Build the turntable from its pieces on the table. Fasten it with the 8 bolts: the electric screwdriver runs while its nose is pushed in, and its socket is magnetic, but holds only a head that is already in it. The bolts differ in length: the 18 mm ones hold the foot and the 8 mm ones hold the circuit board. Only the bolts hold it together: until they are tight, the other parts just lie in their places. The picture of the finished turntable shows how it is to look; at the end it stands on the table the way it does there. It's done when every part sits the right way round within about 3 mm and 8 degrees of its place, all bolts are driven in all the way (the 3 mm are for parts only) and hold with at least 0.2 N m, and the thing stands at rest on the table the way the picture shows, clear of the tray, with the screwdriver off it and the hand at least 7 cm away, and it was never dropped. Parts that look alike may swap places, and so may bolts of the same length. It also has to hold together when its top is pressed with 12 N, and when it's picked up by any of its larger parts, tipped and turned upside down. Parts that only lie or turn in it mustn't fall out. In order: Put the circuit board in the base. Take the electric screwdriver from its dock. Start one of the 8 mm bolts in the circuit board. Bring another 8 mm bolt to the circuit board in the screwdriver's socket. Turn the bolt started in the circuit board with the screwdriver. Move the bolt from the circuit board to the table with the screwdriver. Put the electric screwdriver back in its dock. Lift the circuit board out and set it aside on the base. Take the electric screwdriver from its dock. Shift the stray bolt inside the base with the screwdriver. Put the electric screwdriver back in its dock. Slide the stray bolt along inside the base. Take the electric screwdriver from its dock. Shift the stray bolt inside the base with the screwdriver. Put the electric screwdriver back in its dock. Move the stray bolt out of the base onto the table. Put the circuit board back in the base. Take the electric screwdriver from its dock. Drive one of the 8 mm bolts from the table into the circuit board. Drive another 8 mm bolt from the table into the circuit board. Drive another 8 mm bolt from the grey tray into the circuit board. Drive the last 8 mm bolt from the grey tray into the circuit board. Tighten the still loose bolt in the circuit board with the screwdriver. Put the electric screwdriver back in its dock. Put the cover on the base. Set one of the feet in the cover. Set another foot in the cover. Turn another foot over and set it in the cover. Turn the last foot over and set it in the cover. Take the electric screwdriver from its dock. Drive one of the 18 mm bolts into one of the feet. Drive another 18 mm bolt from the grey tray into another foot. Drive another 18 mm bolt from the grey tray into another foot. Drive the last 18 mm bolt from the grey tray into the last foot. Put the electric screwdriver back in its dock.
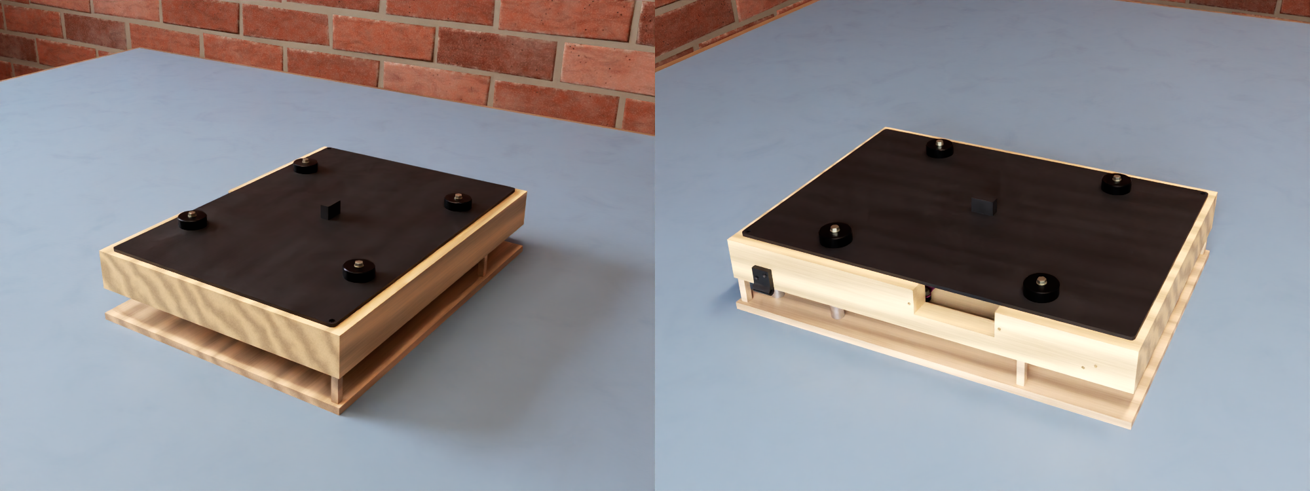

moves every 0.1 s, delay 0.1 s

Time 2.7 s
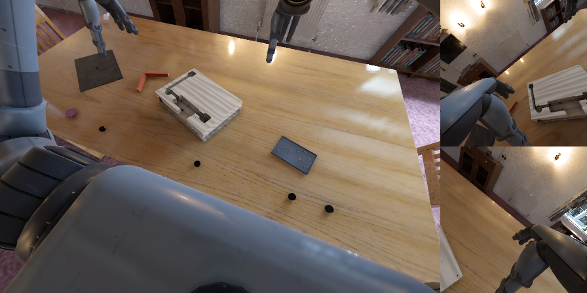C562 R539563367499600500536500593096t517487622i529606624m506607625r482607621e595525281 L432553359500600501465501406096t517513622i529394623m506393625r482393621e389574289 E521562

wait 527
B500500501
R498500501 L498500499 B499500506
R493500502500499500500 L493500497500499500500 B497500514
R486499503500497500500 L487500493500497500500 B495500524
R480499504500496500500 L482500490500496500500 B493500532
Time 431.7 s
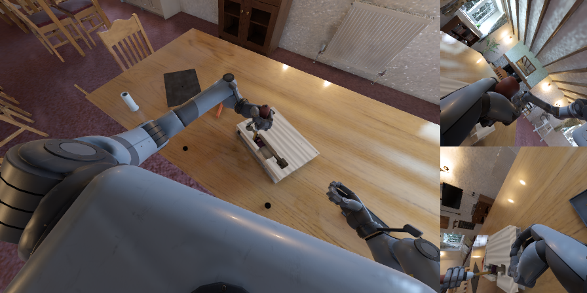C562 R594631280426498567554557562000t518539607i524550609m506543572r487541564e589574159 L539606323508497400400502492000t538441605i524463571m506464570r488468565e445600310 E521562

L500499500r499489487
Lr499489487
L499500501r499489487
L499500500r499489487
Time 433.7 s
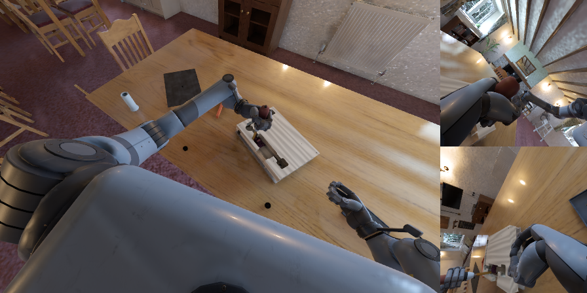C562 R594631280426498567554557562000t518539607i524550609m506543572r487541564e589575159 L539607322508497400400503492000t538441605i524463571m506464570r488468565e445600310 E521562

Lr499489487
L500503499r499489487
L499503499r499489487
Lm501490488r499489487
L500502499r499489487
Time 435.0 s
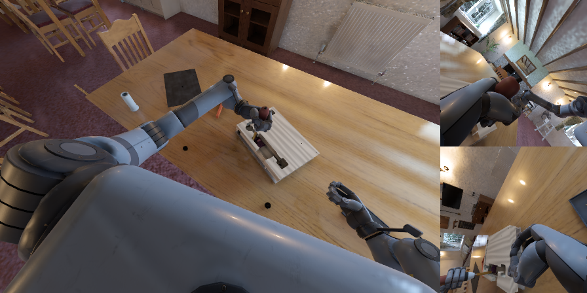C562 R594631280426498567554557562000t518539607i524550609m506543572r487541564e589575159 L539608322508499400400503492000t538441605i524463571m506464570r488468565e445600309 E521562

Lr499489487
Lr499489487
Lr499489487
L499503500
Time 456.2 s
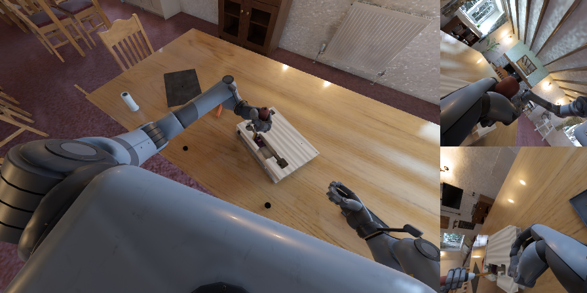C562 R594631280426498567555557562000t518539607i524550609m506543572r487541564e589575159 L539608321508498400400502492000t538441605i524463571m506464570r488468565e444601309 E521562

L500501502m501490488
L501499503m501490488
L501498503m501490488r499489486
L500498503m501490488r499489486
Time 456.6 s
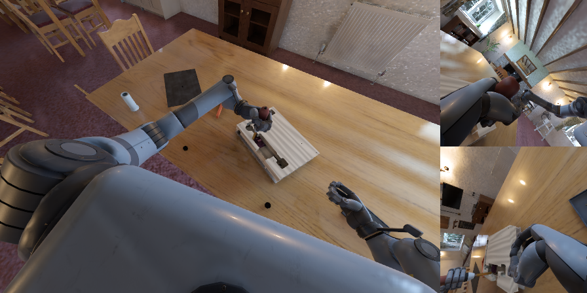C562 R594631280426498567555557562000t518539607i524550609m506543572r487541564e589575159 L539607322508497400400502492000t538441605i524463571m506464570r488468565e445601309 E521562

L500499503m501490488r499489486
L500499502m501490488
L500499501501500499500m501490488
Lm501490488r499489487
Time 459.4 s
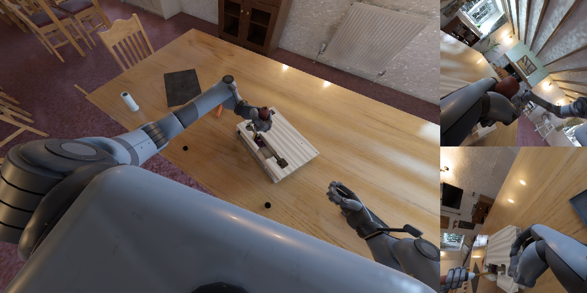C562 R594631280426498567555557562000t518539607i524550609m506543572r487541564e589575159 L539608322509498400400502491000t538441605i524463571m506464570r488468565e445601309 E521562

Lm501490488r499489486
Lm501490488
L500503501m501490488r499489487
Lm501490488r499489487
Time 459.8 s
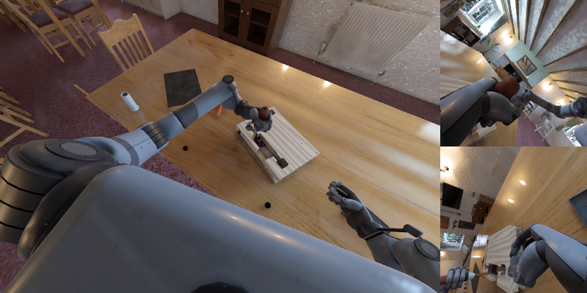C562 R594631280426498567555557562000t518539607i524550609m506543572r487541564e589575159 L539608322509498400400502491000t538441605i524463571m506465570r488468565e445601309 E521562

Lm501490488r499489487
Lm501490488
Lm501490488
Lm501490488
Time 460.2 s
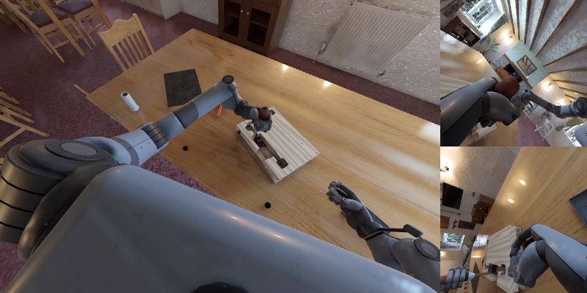C562 R594631280426498567555557562000t518539607i524550609m506543572r487541564e589575159 L539608322509498400400502491000t538441605i524463571m506464570r488468565e445601309 E521562

L500503501m501490488
Lm501490488
Lm501490488
Lm501490488
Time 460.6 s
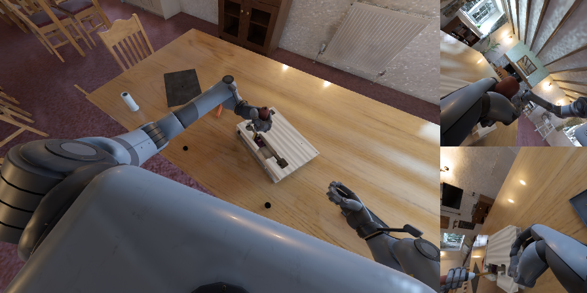C562 R594631280426498567555557562000t518539607i524550609m506543572r487541564e589575159 L539608322509498400400502491000t538441605i524463571m506464570r488468565e445601309 E521562

Lm501490488
Lm501490488
Lm501490488
Lm501490488
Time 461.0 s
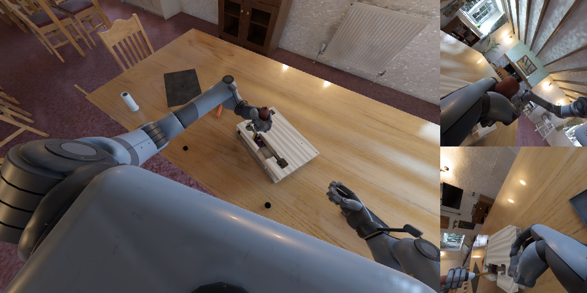C562 R594631280426498567555557562000t518539607i524550609m506543572r487541564e589575159 L539608322509498400400502491000t538441605i524463571m506464570r488468565e445601309 E521562

Lm501490488
Lm501490488
Lm501490488
Lm501490488
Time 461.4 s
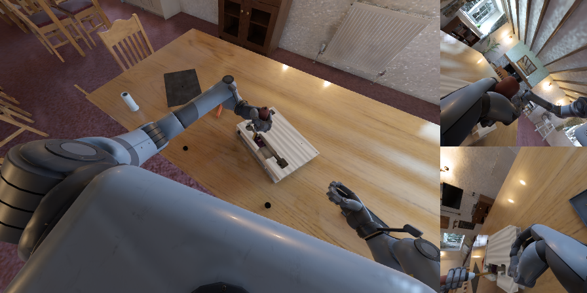C562 R594631280426498567555557562000t518539607i524550609m506543572r487541564e589575159 L539608322509498400400502491000t538441605i524463571m506464570r488468565e445601309 E521562

Lm501490488
Li500493486m501490488
Lm501490488
Lm501490488
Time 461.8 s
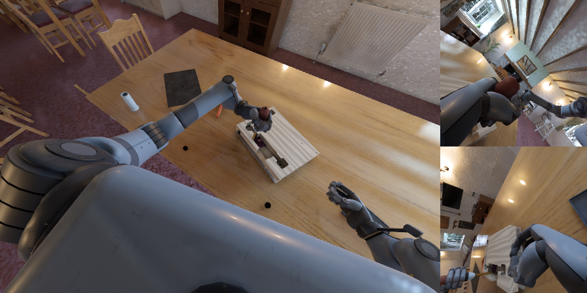C562 R594631280426498567555557562000t518539607i524550609m506543572r487541564e589575159 L539608322509498400400502491000t538441605i524463571m506464570r488468565e445601309 E521562

Lm501490488
Lm501490488
Lm501490488
L500502502m501490488
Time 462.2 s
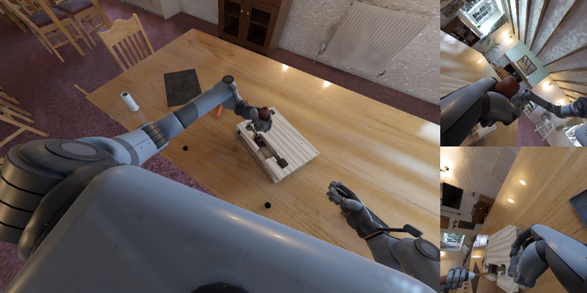C562 R594631280426498567555557562000t518539607i524550609m506543572r487541564e589575159 L539608322509498400400502491000t538441605i524463571m506464570r488468565e445601309 E521562

L500500502m501490488
L500499503m501490488r499489486
L500499504m501490488r499489486
L500498504m501490488r499489486
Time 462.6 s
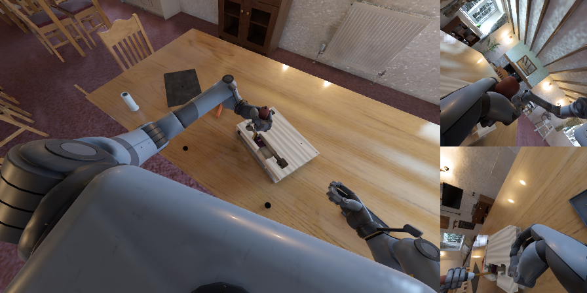C562 R594631280426498567555557562000t518539607i524550609m506543572r487541564e589575159 L539607322509497400400502491000t538441605i524463571m506464570r488468565e445601309 E521562

Lm501490488r499489486
Lm501490488r499489486
Lm501490488r499489486
Lm501490488r499489486
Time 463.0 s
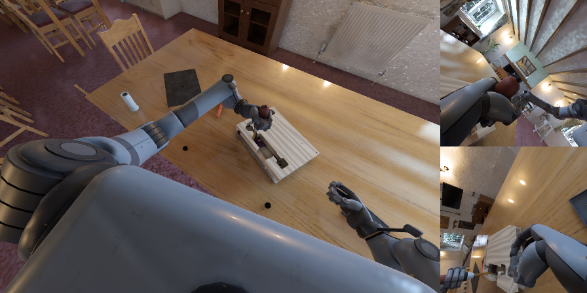C562 R594631280426498567555557562000t518539607i524550609m506543572r487541564e589574159 L539607323509496400400502491000t538441605i524463571m506464570r488468565e445600309 E521562

Lm501490488r499489487
Lm501490488
Lm501490488
Lm501490488r499489486
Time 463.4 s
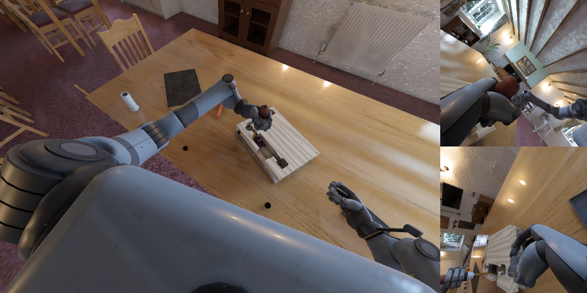C562 R594631280426498567555557562000t518539607i524550609m506543572r487541564e589574159 L539607323509496400400502491000t538441605i524463571m506464570r488468565e445601309 E521562

Lm501490488r499489486
Lm501490488r499489486
Lm501490488r499489486
Li500493485m501490488r499489486
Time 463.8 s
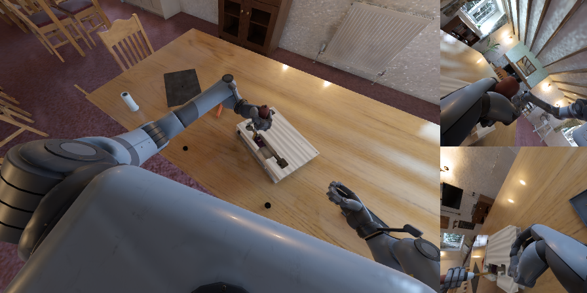C562 R594631280426498567555557562000t518539607i524550609m506543572r487541564e589574159 L539607323509496400400502491000t538441605i524463571m506464570r488468565e445601309 E521562

Lm501490488r499489486
Lr499489486
Lr499489486
Lr499489486
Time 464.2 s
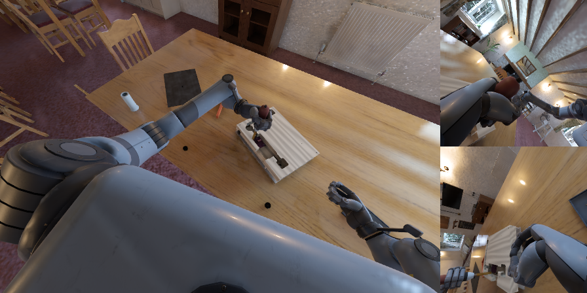C562 R594631280426498567555557562000t518539607i524550609m506543572r487541564e589575159 L539607323509496400400502491000t538441605i524463571m506464570r488468565e445601309 E521562

Lr499489486
Li500493485r499489486
Li500493485r499489486
Li500493485r499489486
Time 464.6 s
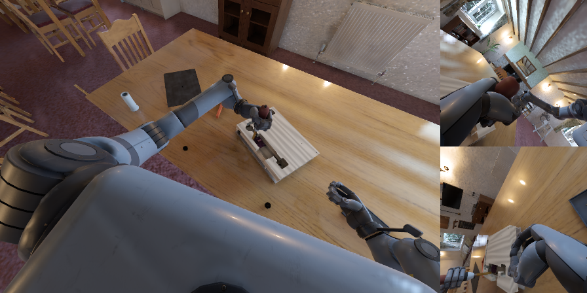C562 R594631280426498567555557562000t518539607i524550609m506543572r487541564e589575159 L539607323509496400400502491000t538441605i524463571m506464570r488468565e445601309 E521562

Li500493485r499489486
Li500493485m501490487r499489486
Li500493485m501490487r499489486
Li500493485r499489487
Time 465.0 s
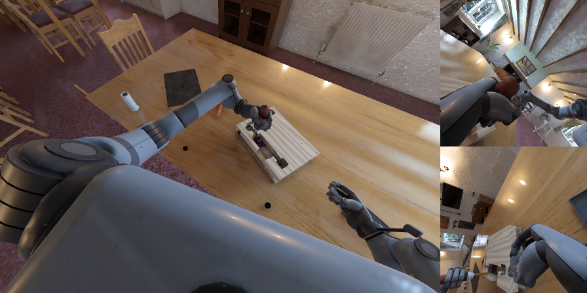C562 R594631280426498567555557562000t518539607i524550609m506543572r487541564e589575159 L539607323509496400400502491000t538441605i524463571m506465570r488468565e445601309 E521562

Li500493485m501490488r499489487
Li500493485m501490488
Li500493485m501490488r499489486
Li500493485m501490488r499489486
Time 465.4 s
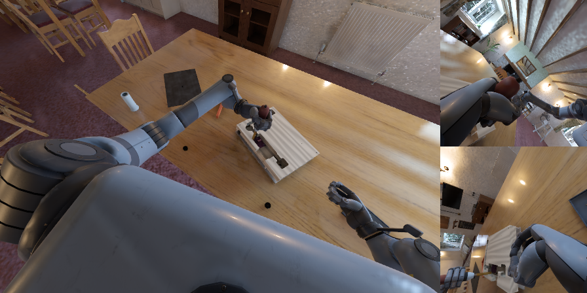C562 R594631280426498567555557562000t518539607i524550609m506543572r487541564e589575159 L539607323509496400400502491000t538441605i524463571m506465570r488468565e445601309 E521562

Li500493485m501490488r499489486
Li500493485m501490488r499489486
Li500493485m501490488r499489486
Li500493485m501490488r499489486
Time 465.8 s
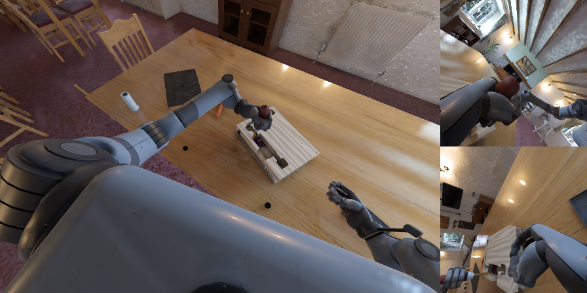C562 R594631280426498567555557562000t518539607i524550609m506543572r487541564e589575159 L539607323509496400400502491000t538441605i524463571m506465570r488468565e445601309 E521562

Li500493485m501490488r499489487
Li500493485m501490488r499489487
Li500493485m501490488r499489486
Li500493485m501490488r499489486
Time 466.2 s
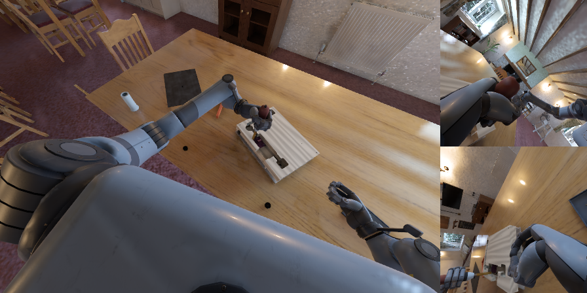C562 R594631280426498567555557562000t518539607i524550609m506543572r487541564e589575159 L539607323509496400400502491000t538441605i524463571m506465570r488468565e445601309 E521562

Li500493485m501490488r499489486
Li500493485m501490488r499489486
Li500493485m501490488r499489486
Li500493485m501490488r499489486
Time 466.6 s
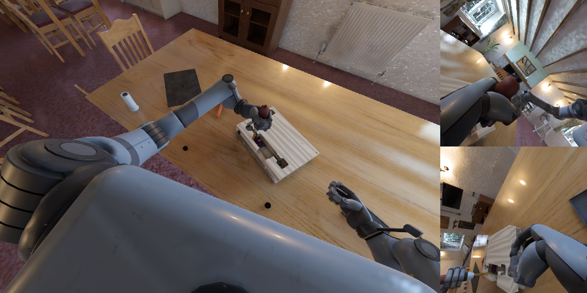C562 R594631280426498567555557562000t518539607i524550609m506543572r487541564e589575159 L539607323509496400400502491000t538441605i524463571m506465570r488468565e445601309 E521562

Li500493485m501490488r499489487
Li500493485m501490488r499489487
Li500493485m501490488r499489486
Li500493485m501490488r499489486
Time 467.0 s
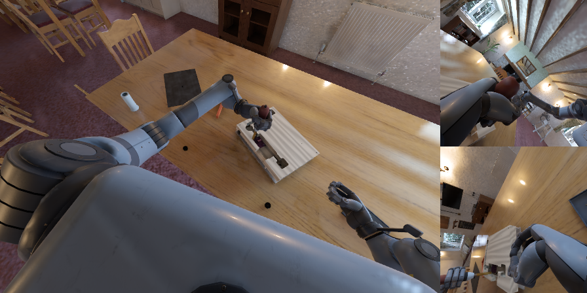C562 R594631280426498567555557562000t518539607i524550609m506543572r487541564e589575159 L539607323509496400400502491000t538441605i524463571m506465570r488468565e445601309 E521562

Li500493485m501490488r499489486
Li500493485m501490488r499489486
Li500493485m501490488r499489486
Li500493485m501490488r499489486
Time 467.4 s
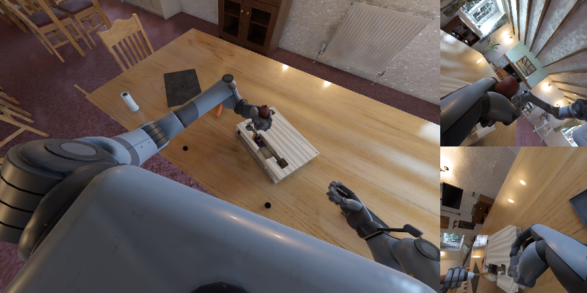C562 R594631280426498567555557562000t518539607i524550609m506543572r487541564e589575159 L539607323509496400400502491000t538441605i524463571m506465570r488468565e445601309 E521562

Li500493485m501490488r499489487
Li500493485m501490488r499489487
Li500493485m501490488r499489486
Li500493485m501490488r499489486
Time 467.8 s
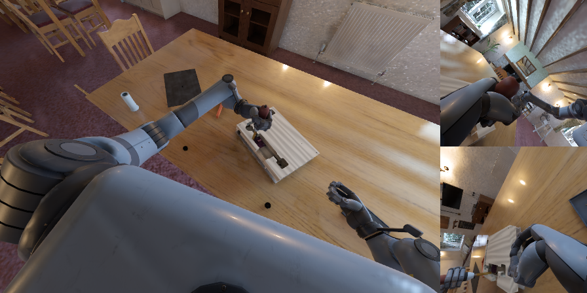C562 R594631280426498567555557562000t518539607i524550609m506543572r487541564e589575159 L539607323509496400400502491000t538441605i524463571m506465570r488468565e445601309 E521562

Li500493485m501490488r499489486
Li500493485m501490488r499489486
Li500493485m501490488r499489486
Li500493485m501490488r499489486
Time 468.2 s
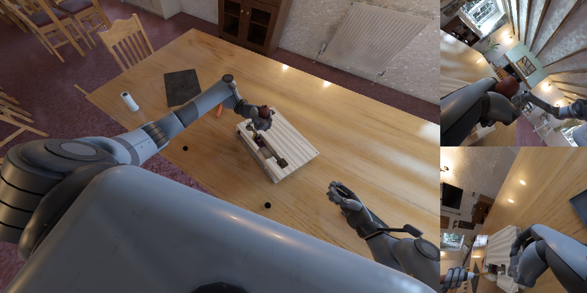C562 R594631280426498567555557562000t518539607i524550609m506543572r487541564e589575159 L539607323509496400400502491000t538441605i524463571m506465570r488468565e445601309 E521562

Li500493485m501490488r499489487
Li500493485m501490488r499489487
Li500493485m501490488r499489486
Li500493485m501490488r499489486
